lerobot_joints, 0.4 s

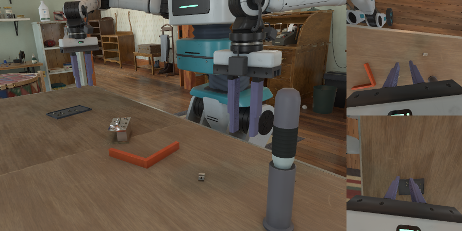R joints 104 48 -111 101 -83 78 -39, 469 -240 122, 0 0 -100, 100 0 0, 35. L joints 66 88 -72 113 87 -84 40, 362 440 97, 1 0 -100, -25 97 0, 35. Torso joints 327. Base. Camera 829 835 323, -55 -78 -30, -81 59 -5
{"right_j1.pos": 103.9, "right_j2.pos": 47.6, "right_j3.pos": -110.6, "right_j4.pos": 101.2, "right_j5.pos": -82.7, "right_j6.pos": 78.1, "right_j7.pos": -38.6, "right_grip.pos": 27, "left_j1.pos": 65.7, "left_j2.pos": 87.6, "left_j3.pos": -71.8, "left_j4.pos": 112.8, "left_j5.pos": 86.6, "left_j6.pos": -84.3, "left_j7.pos": 39.6, "left_grip.pos": 27, "t1.pos": 327.4, "forward.pos": 0.0, "left.pos": 0.0, "turn_left.pos": 0.0}

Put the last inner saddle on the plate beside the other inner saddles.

{"right_j1.pos": 104.5, "right_j2.pos": 47.6, "right_j3.pos": -110.3, "right_j4.pos": 101.2, "right_j5.pos": -82.2, "right_j6.pos": 78.8, "right_j7.pos": -38.7, "right_grip.pos": 27, "left_j1.pos": 61.7, "left_j2.pos": 95.2, "left_j3.pos": -74.8, "left_j4.pos": 106.5, "left_j5.pos": 88.6, "left_j6.pos": -77.0, "left_j7.pos": 16.2, "left_grip.pos": 27, "t1.pos": 321.2, "forward.pos": -0.1, "left.pos": 0.0, "turn_left.pos": 0.0}
